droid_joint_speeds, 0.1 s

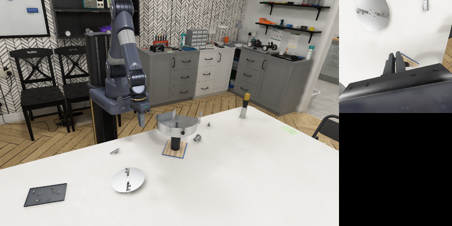R joints 17 33 103 6 39 -106, 457 -106 221, 12 3 -99, -99 10 -12, 6. Torso joints 586. Base. Camera 1225 -650 776, -65 61 -46, 66 75 5

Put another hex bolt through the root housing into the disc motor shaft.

[-0.32, -0.03, -0.05, 0.58, 0.19, 0.01, 1.00, 0.000, 0.000, 0.000, 0.00]
